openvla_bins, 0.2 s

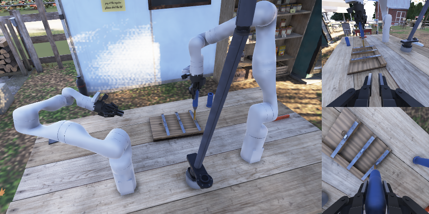R 208 -75 1187, 6 83 56, 64 -46 62, 32. L -248 35 1175, 95 31 9, -11 56 -82, 14. Camera 1596, -5 -83 -56

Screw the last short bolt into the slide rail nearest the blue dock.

128 128 128 128 128 128 66 128 128 128 128 128 128 42
